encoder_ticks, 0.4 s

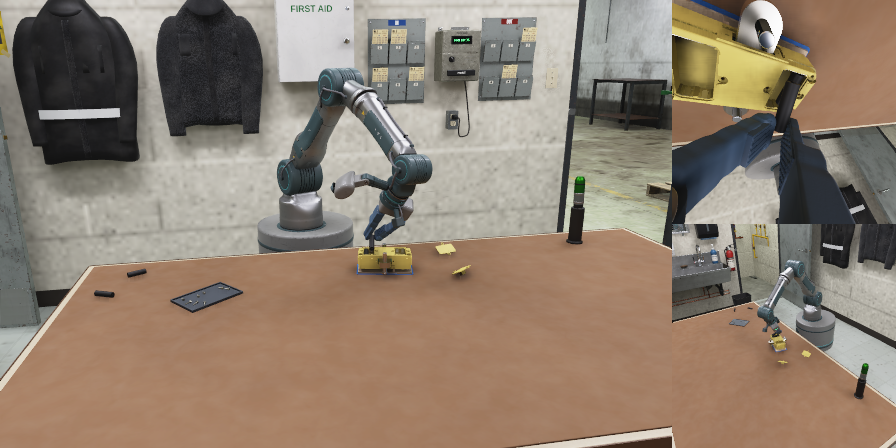R joints -53 37 89 -6 90 -148, 327 350 97, -28 -53 -80, 45 -81 38, 11. Torso joints 17. Base. Camera 1696 798 550, -89 -36 -28, -37 93 -2
1446,2464,3063,1985,3072,363,11,17,0,0,2048

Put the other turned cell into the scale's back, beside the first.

1444,2464,3084,1987,3043,359,6,17,0,0,2048
